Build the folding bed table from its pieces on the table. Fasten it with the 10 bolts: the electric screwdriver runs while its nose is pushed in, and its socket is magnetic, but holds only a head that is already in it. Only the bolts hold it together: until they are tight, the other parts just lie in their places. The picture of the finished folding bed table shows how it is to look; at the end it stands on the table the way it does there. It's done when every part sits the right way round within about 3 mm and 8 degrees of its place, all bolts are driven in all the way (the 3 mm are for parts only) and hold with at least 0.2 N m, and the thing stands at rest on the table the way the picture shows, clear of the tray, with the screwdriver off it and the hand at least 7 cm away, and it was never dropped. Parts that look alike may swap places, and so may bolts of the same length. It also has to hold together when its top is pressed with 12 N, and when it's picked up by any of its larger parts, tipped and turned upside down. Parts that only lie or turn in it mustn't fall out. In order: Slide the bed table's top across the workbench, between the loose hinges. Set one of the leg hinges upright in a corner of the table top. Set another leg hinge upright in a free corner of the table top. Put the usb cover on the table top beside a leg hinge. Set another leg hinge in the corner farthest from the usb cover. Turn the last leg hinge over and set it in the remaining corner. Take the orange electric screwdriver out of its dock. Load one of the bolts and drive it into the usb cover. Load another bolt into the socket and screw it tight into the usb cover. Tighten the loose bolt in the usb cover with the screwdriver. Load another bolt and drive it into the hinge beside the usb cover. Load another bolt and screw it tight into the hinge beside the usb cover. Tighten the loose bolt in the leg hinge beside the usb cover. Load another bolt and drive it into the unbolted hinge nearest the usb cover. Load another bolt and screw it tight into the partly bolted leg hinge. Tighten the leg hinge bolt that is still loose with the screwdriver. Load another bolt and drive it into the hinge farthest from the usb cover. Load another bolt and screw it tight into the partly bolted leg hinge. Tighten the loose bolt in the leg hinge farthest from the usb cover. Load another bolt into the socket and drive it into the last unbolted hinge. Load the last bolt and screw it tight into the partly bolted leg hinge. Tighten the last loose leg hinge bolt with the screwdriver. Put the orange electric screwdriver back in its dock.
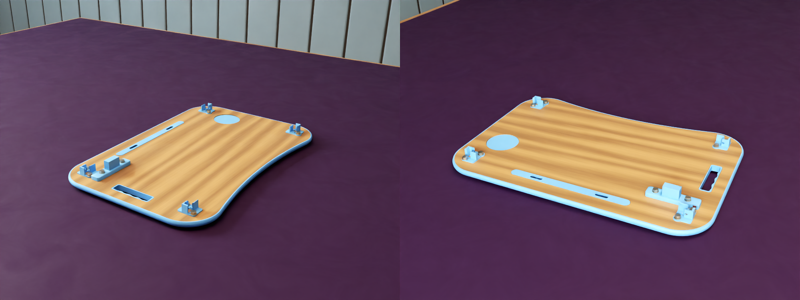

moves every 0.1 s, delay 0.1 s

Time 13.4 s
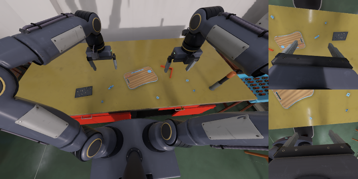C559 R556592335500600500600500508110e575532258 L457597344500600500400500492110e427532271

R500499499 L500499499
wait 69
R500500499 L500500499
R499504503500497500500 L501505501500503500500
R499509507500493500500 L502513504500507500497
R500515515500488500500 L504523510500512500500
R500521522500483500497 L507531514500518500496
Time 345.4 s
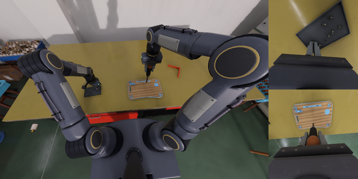C559 R523613353500600500600500508034e555531285 L415678357500600500412500547004e417558308

hold
hold
L500500499500500500495
hold
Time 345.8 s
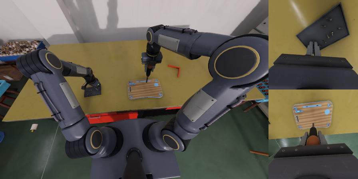C559 R523613353500600500600500508034e555531285 L415678356500600500412500547004e417558308

hold
hold
hold
hold
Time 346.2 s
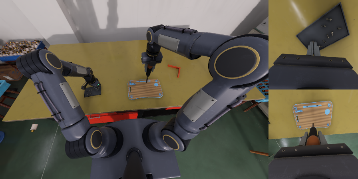C559 R523613353500600500600500508034e555531285 L415678356500600500412500547002e417558308

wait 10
L501499499500500500509
L501496499
L501491499500499500500
L504486499500497500500
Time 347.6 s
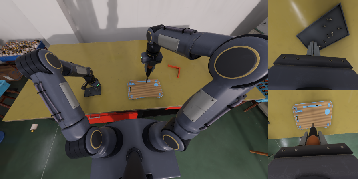C559 R523613353500600500600500508034e555531285 L415677356500600500411500546002e417556307

L509483499500494500500
L516483498500487500509
L522485498500480500500
L529490497500474500500
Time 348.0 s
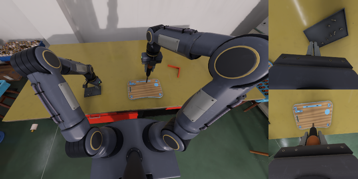C559 R523613353500600500600500508034e555531285 L421670356500600500404500529003e423552305

L534494497500470500500
L537495497500468500500
L537495497500467500500
L538496497500467500500
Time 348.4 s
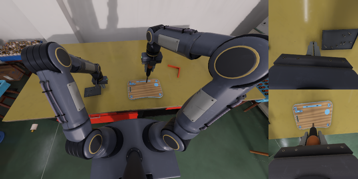C559 R523613353500600500600500508034e555531285 L437668355500600500402500481003e436548305

L538496497499467499500
L538496497498468498500
L539495496495470496500
L541495494491473492500
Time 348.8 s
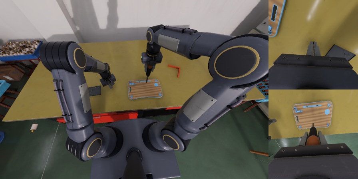C559 R523613353500600500600500508034e555531285 L453666354504600496422500438003e448547305

L541495494488476488500
L541495494485480482500
L542494494484482477500
L542492495485483475500
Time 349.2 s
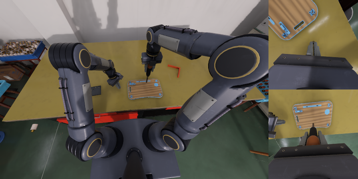C559 R523613353499600500600500508034e555531285 L471664351531593480446500416003e446552310

L543491496487484474500
L544491497489483473500e477518513
L543491498490483472500
L543490498492483471500
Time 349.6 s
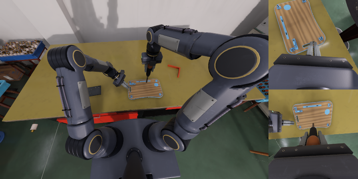C559 R523613353500600500600500508034e555531285 L491660350569569477469500405003e436559316

L541489500494483471500
L541489501496483471500
L540490502498483471500
L537491501500485475500
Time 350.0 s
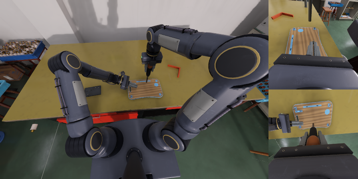C559 R523613353499600500600500508034e555531285 L509656351595532494494500400003e424573322

L534492501500488480500e487538513
L528494501501491486500
L521496501502494491500
L514497501
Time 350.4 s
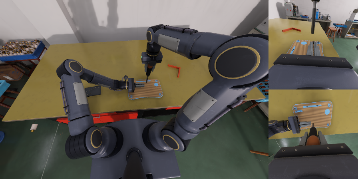C559 R523613353500600500600500508034e555531285 L522654351599509508508500400003e420586326

L508499500
L504500499500500500500
hold
hold
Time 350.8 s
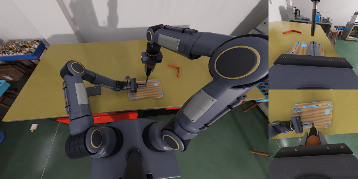C559 R523613353500600500600500508034e555531285 L524654352599508509509500400003e421587327

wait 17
R500500498
R500503497
R499506496
R499507496
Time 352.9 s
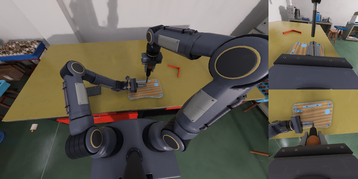C559 R523614353500600500600500508034e555531285 L524654352599508509509500400003e421587327

R499507497
R500505498
R500504499
R500504499 L500499499
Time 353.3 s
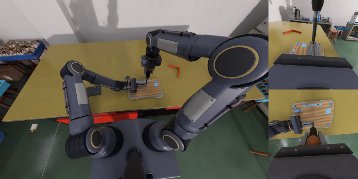C559 R523618352499600500600501508034e555531285 L524654352599509509509500400003e421587327

R500504499
R500504499
hold
hold
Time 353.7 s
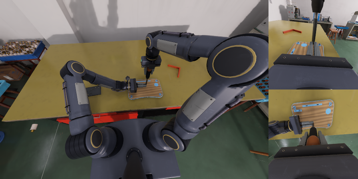C559 R523619352500600500600500508034e555532286 L524654352599509509509500400003e421587327

R499499498
R499497498
R499496498
R499496499 L500499499
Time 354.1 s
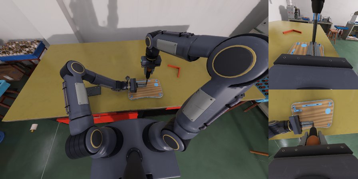C559 R523618352500600500600500508034e555531285 L524653352599508509509500400002e421587327

hold
hold
hold
R500497499
hold
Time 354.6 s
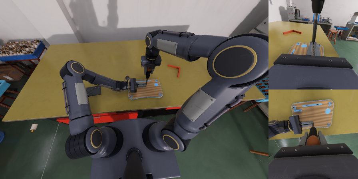C559 R523618352500600500600500508034e555531285 L524653352599508509509500400002e421587327

hold
hold
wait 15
R499499499
R499500499 L500500499500500500515
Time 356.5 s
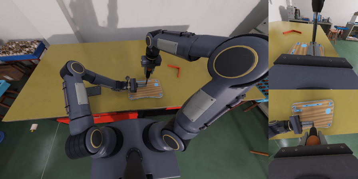C559 R523617352500600500600500508034e555531285 L524653352599508509509500400002e421587327

R500500499 L500500499500500500507
hold
hold
hold
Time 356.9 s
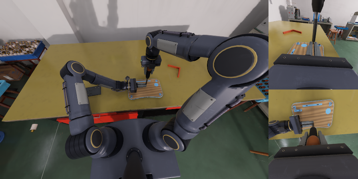C559 R523618352500600500600500508034e555531285 L524654352599508509509500400017e421587327

L500499499500500500497
R500497499
R500494499
R500491499
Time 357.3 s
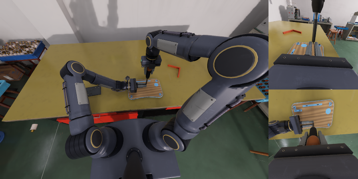C559 R523617352500600500600500508034e555531285 L524654352599508509509500400009e421587327

R500490499
R499490499 L499499499500500500497
R498492500 L494500499500499501500
R495496502 L489503499500497504500
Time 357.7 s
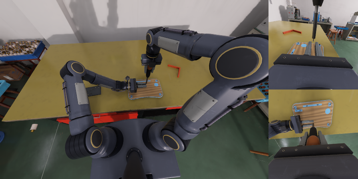C559 R523614352500600500600500508034e556531284 L523654352599509509509499400012e421587327

R488501505 L484506499500494508497
R480506509 L480509499498490511500
R472512513e474505520 L476514501496485516500
R467516517 L474517501495482520500e497473487
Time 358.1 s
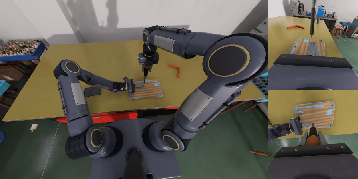C559 R516616355500600500600500508034e549533290 L516657352595522521521499402000e416580322

R463520519 L473519499493481522500
R462521519 L475520498491482521500
R465521517 L479519498491484518500
R471520515 L484518498493487514500
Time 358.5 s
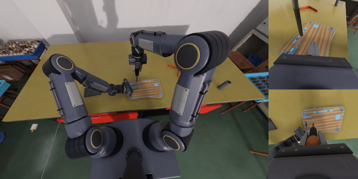C559 R500625364500600500600500508034e535539301 L504666352575553539547500412000e424566318

R479518511 L489516499495491509500
R486514507 L494514500497494505500
R493508503 L498512500
R498503500 L500509500
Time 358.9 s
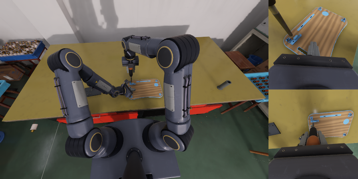C559 R492633369500600500600500508034e529544307 L500673351563564544557500418000e433565319

R500500499 L500505500
L500503499
hold
hold
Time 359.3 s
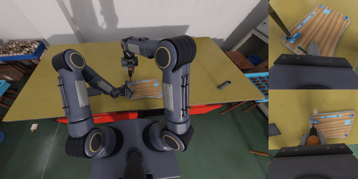C559 R491634369500600500600500508034e529544307 L500675352563564544557500418000e433566320

hold
hold
hold
hold
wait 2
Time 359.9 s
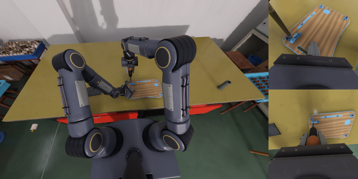C559 R491634369500600500600500508034e529544307 L500675352563563545557500418000e433566320

hold
hold
hold
hold
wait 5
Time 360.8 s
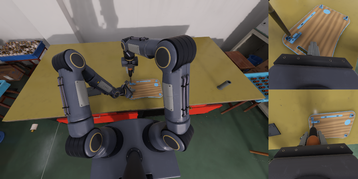C559 R491634369500600500600500508034e529544307 L500675352563563545557500418000e433566320

hold
hold
hold
hold
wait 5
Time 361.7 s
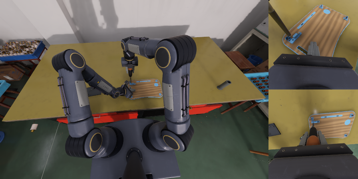C559 R491634369500600500600500508034e529544307 L500675352563563545557500418000e433566320

R501502499
R501506500
R501509500
R500509500
R500507499
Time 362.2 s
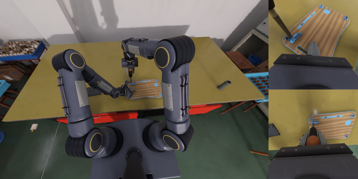C559 R492637369500600500600500508034e528545308 L500675352563563545557500418000e433566320

R500505499
R500503499
R500502499
hold
